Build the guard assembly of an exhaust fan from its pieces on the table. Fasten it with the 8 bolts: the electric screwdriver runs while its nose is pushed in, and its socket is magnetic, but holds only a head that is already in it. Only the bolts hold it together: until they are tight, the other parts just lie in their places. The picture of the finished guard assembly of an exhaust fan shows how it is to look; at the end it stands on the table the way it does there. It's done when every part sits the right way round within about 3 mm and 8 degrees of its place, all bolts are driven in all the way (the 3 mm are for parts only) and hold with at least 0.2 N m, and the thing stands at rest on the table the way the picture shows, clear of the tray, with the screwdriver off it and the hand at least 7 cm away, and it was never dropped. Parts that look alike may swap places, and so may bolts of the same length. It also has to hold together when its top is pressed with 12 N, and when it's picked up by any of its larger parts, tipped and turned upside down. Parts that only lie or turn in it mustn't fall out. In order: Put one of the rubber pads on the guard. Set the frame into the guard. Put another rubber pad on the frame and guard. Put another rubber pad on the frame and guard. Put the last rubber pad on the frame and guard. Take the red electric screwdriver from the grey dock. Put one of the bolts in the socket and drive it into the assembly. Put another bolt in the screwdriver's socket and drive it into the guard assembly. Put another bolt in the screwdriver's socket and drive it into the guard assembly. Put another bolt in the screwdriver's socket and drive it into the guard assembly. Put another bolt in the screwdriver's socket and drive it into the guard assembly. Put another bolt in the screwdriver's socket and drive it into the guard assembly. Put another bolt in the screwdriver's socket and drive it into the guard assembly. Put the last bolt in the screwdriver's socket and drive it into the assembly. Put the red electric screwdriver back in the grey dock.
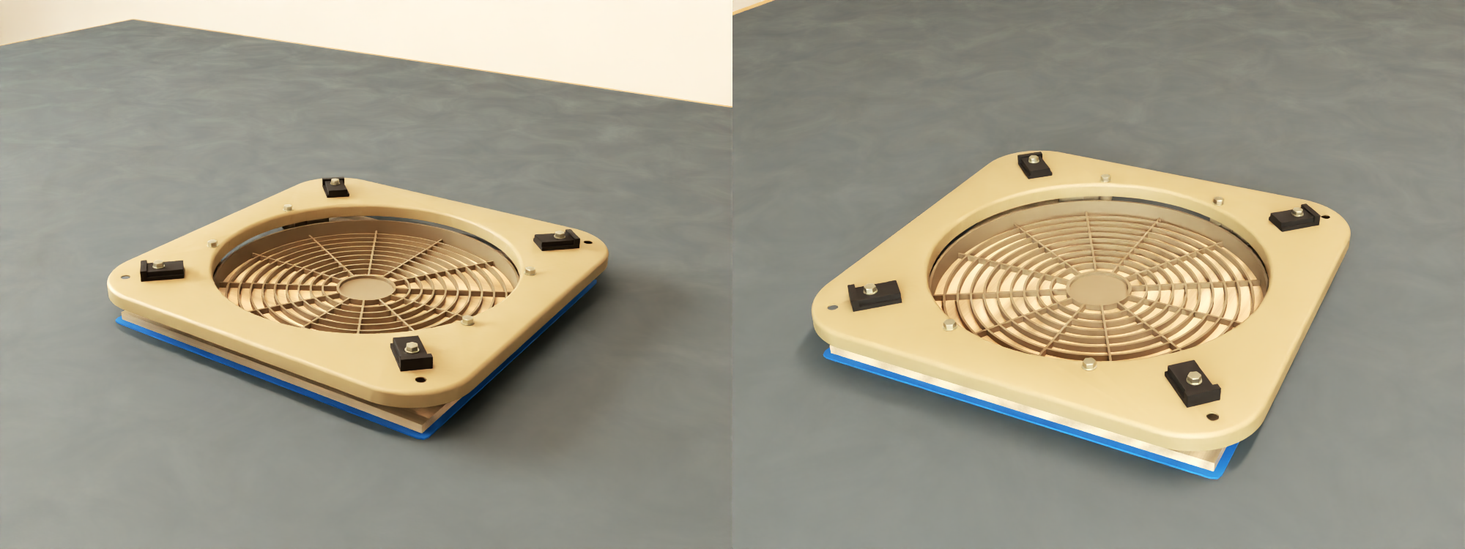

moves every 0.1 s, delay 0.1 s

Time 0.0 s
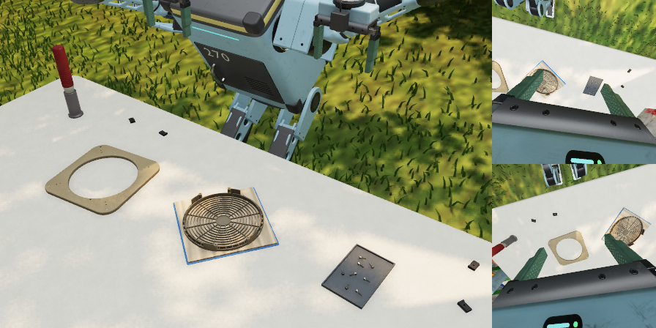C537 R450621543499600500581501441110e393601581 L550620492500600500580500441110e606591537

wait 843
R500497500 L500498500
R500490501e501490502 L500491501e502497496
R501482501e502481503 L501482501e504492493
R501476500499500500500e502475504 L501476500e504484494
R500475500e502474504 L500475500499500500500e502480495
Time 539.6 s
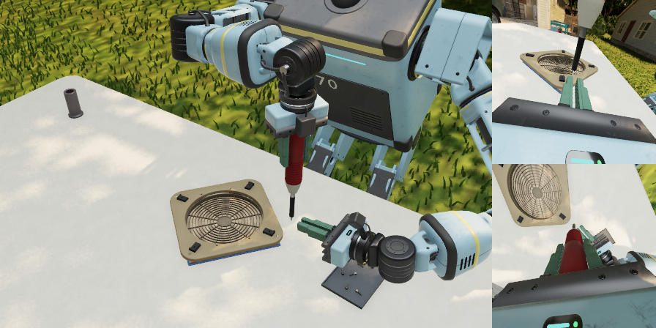C537 R522652447499600500591500541035e470608503 L526692445420512559560501580006e642672437

hold
hold
hold
hold
hold
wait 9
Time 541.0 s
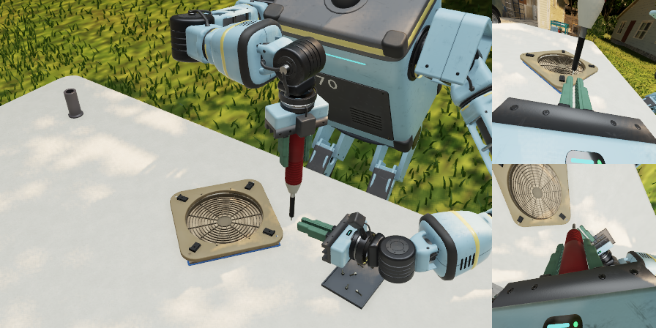C537 R521652447499600500591500541035e470608503 L526692445420512559560501580006e642672437

hold
hold
hold
hold
hold
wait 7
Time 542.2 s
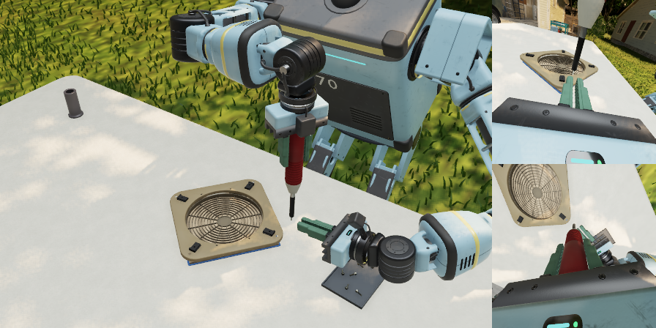C537 R521652447499600500591500541035e470608503 L526692445420512559560501580006e642672437

hold
hold
hold
hold
hold
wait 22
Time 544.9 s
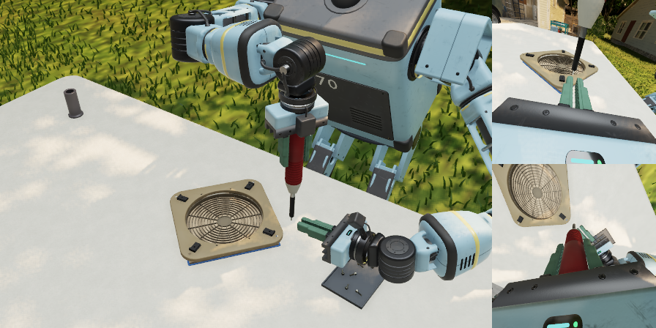C537 R521652447499600500591500541035e470608503 L526692445420512559560501580006e642672437

hold
hold
hold
hold
hold
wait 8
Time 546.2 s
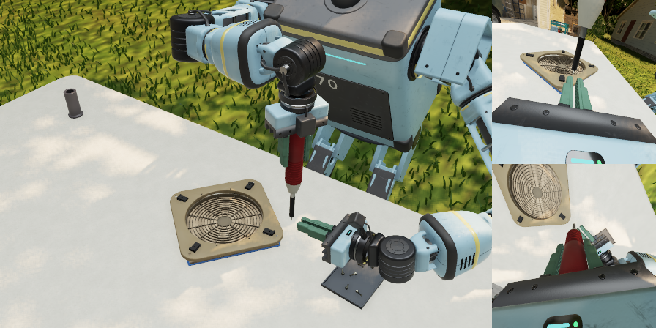C537 R521652447499600500591500541035e470608503 L526692445420512559560501580006e642672437

hold
hold
hold
hold
hold
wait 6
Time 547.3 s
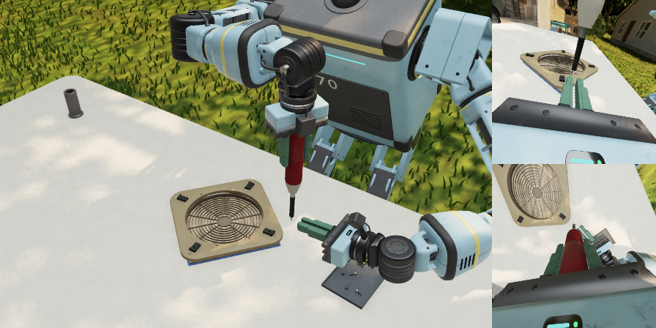C537 R521652447499600500591500541035e470608503 L526692445420512559560501580006e642672437

hold
hold
hold
hold
hold
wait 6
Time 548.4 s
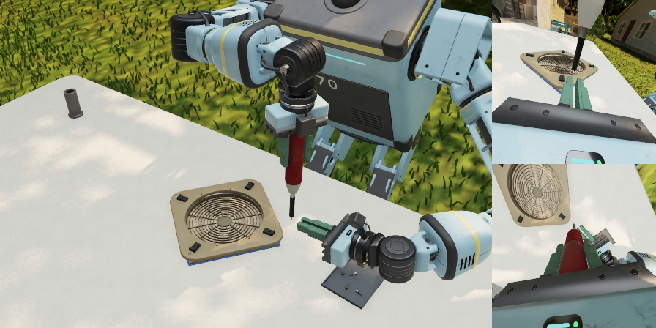C537 R521652447499600500591500541035e470608503 L526692445420512559560501580006e642672437

hold
hold
hold
hold
hold
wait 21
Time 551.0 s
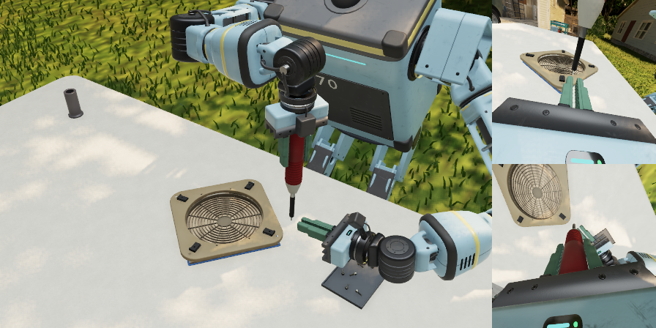C537 R521652447499600500591500541035e470608503 L526692445420512559560501580006e642672437

hold
hold
hold
hold
hold
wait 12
